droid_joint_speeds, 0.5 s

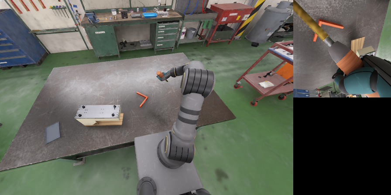R joints 21 28 -8 96 68 78 114, 553 -41 1078, 83 56 -9, -46 57 -68, 0, tips 30 55 86, 16 30 60, 5 29 59. Torso joints 587. Base. Camera 13 144 1550, 58 -12 -81, -20 -98 0

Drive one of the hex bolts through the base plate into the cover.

[-0.14, 0.00, 0.10, 0.07, -0.23, -0.02, -0.39, 1.00, 0.000, 0.000, 0.000, 0.000, 0.000, 0.000, 0.000, 0.000, 0.000, 0.000, 0.000, 0.000, 0.000]
